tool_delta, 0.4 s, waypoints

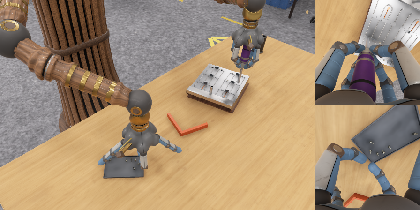R -57 835 612, -1 100 0, -20 0 98, 13, tips 0 -16 163, 146 0 157, 0 16 163, -144 0 160. L 387 690 1032, 4 100 -3, -82 1 -58, 19, tips 0 20 177, 21 0 177, 0 -19 177, -17 0 177. Base. Camera 1630, 0 68 74, 100 0 0

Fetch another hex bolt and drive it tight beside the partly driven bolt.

R500500500500500500499t500500500i500500500m500499500r497500497 L502499501500500500486t503483489i469501479m502525483r520498488 B500500500
